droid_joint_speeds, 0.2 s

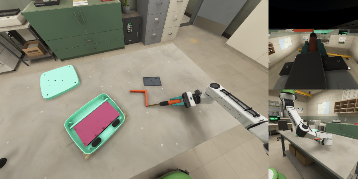R joints 98 51 -101 81 129 -78 68, 679 -171 811, 29 92 -27, -95 24 -18, 30. Torso joints 469. Base. Head -20 56. Camera 509 171 1378, 52 -19 -83, -34 -94 0

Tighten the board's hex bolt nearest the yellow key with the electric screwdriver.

[0.00, 0.00, -0.01, 0.03, -0.01, 0.02, 0.02, 1.00, 0.000, 0.000, 0.000, 0.00, 0.00, 0.00]
